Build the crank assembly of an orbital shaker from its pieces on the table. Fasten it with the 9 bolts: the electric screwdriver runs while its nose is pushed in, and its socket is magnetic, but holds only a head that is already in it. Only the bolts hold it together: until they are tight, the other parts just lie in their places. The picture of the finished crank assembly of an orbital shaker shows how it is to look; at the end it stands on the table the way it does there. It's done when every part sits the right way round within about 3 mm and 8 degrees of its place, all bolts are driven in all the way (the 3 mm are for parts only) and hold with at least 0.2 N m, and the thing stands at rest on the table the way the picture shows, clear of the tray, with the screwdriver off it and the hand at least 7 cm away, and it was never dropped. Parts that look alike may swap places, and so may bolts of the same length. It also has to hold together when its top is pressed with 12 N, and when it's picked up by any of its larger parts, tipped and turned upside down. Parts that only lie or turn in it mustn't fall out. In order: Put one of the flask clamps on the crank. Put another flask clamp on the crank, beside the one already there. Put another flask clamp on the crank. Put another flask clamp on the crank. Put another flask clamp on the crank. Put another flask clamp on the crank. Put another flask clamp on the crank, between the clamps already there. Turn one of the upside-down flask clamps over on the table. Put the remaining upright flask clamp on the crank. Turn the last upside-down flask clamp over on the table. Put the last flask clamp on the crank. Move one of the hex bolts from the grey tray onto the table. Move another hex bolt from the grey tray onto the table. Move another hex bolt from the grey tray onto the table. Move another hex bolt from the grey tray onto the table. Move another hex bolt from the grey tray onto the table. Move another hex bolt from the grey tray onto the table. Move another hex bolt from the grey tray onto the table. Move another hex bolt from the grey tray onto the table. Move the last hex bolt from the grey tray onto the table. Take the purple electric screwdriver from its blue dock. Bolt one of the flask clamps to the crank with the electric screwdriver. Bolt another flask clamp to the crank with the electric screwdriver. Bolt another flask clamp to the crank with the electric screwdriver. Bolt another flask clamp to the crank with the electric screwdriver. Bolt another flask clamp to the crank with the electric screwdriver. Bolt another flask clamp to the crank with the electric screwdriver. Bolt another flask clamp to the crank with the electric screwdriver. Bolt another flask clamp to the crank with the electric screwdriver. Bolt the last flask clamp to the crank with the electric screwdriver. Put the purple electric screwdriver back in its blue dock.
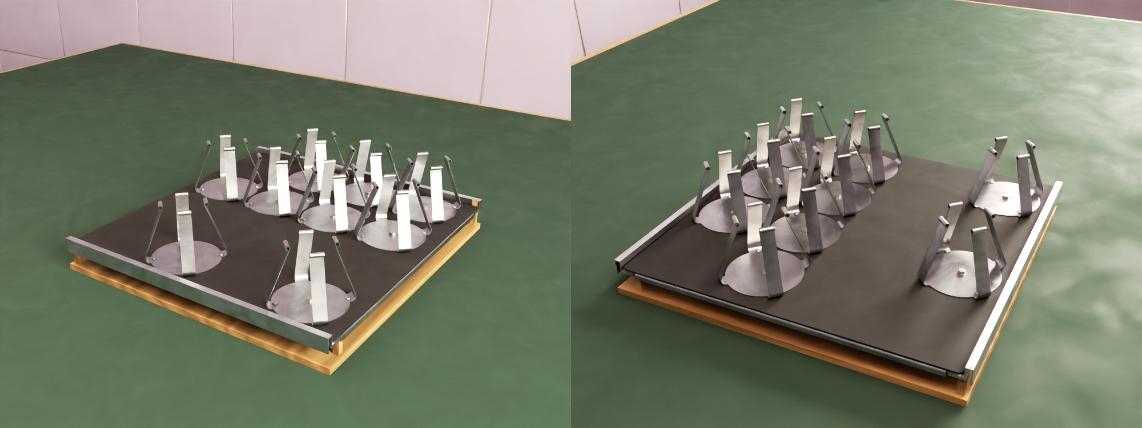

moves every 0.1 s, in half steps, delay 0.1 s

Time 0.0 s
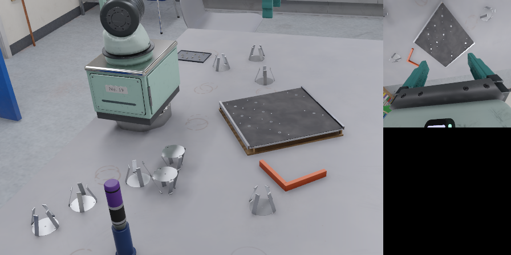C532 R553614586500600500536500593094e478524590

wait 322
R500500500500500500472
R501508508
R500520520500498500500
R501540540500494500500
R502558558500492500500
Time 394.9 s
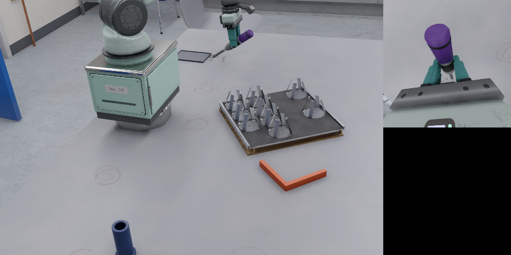C532 R534681692510599496460500409032e510566639

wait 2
R502494496500500498500
R507484485498500494500
R515476467495502490500
R529470440493504487500
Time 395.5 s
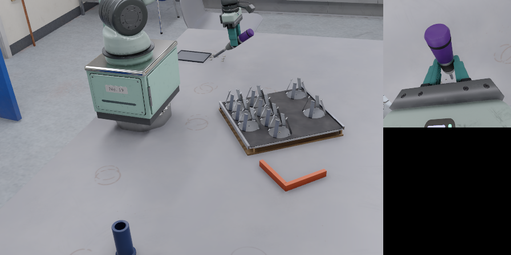C532 R535679690513599495460500409032e509564638

R540468415491506483500
R545468402490506481500
R544470400490506481500
R546470396488506481500
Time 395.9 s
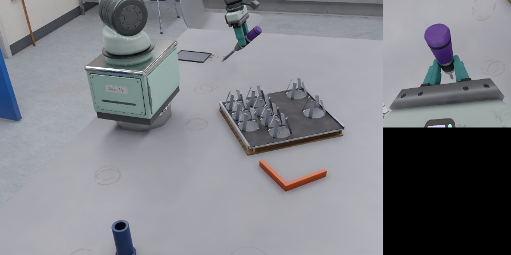C532 R544672671526596488456501410032e504553632

R546468398488506479500
R543466402488506479500
R545464402488506479500
R547466402488506481500
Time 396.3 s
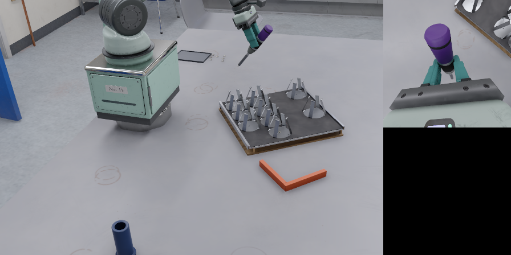C532 R554666650539590479452500412032e499546628

R545468404488506481500
R544466400486506481500
R546464398486506481500
R548464400488506481500
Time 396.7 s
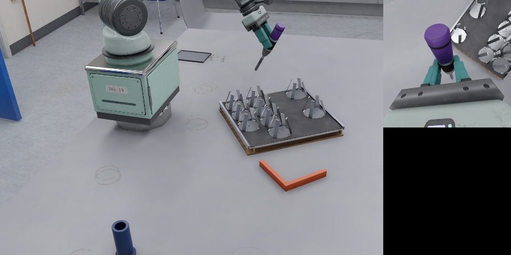C532 R562660632548583471449500414032e497543626

R548462400488506479500
R542464400486506481500
R542464398486506481500
R542466400486506481500
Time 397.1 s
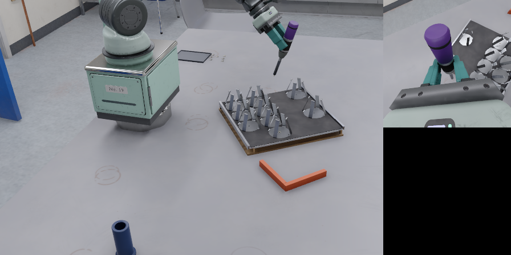C532 R573652609558572462445500416032e497541622

R544466400486506481500
R546466398486506481500
R544468400486506481500
R541476405486506481500
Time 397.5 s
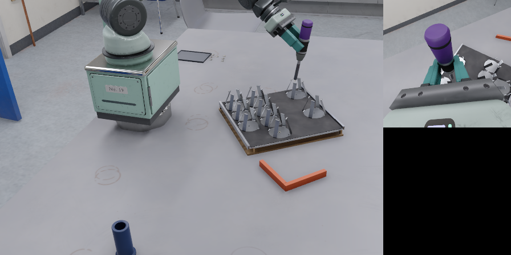C532 R581646591564561454442500419032e500541618

R534492417489504485500
R525516440491502489500
R517538459493502492500
R508552479
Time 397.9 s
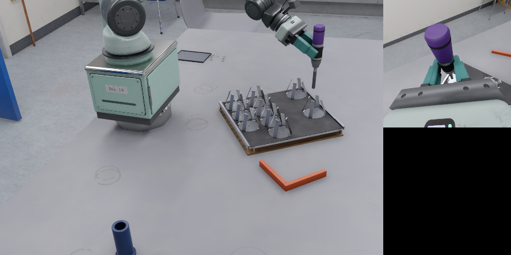C532 R588648575569550448440500420032e508547612

R503554490e535542505
R500544500
R498530500
hold
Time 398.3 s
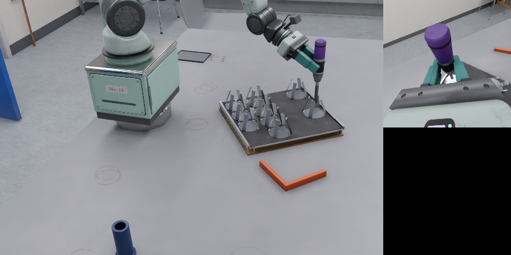C532 R589657574569550447439500420032e514554613

R500502500
hold
R500500500500500498500
hold
hold
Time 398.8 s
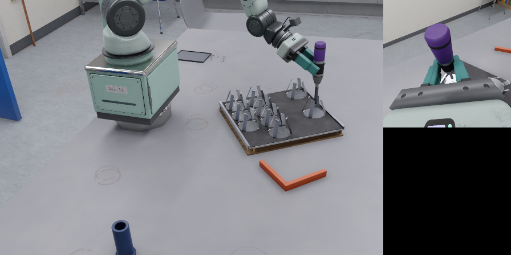C532 R589658574569550447439500420032e514555613

hold
hold
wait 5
R498510504
R496524506
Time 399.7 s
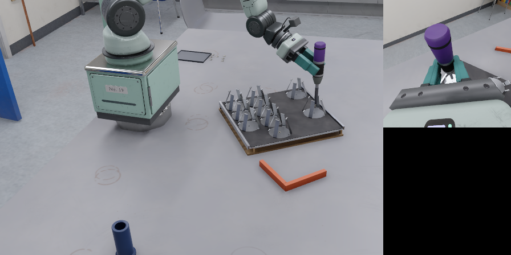C532 R589658574569549447439500420032e515555613

R496530506
R498526502
R498518500
R498516502
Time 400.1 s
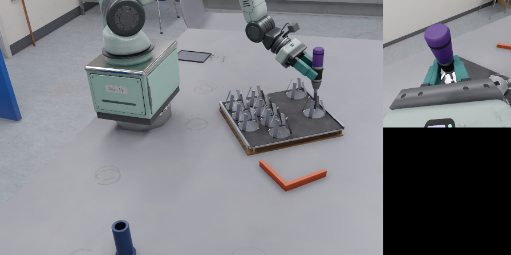C532 R588663575569549447439500420032e517559614

R500510502
R500504500
hold
hold
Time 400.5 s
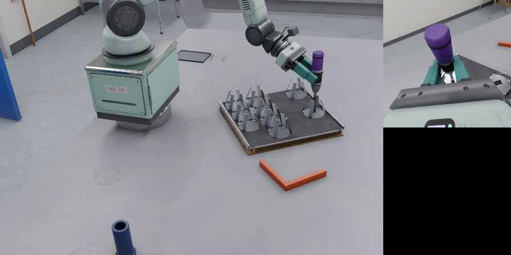C532 R588666575569549447439500420032e518561614

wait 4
R500500500
R500502500
R502504498
R504504496
R504504500
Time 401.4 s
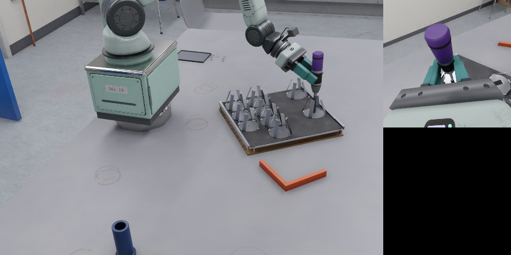C532 R588666575569549447439500420032e519561614

R502504504
R500502506
R496502504
R496502502
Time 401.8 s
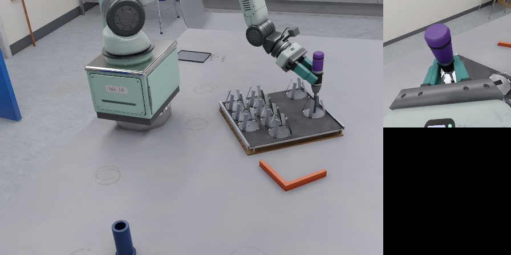C532 R588666575569549447439499421032e519561614

R496504498
R500504496
R502502496
R504502498
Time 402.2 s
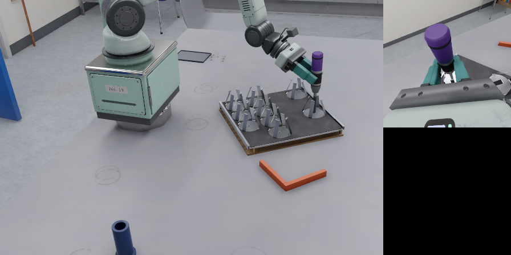C532 R588666575570549447439501420032e519561614

R504502502
R502502504
R498502504
R498502502
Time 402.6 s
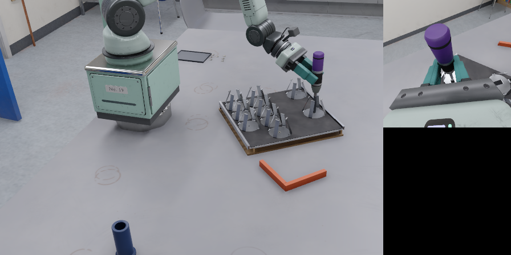C532 R588666575569550447439500421032e519561614

R500502500
hold
hold
R500502500
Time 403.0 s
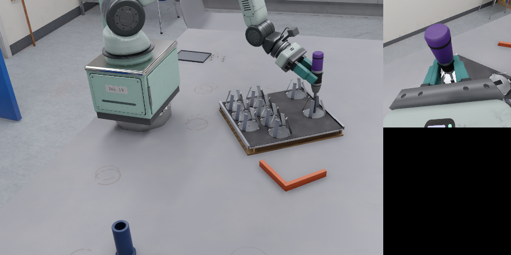C532 R588666575569549447439500420032e519561614

hold
hold
Re507496461
hold
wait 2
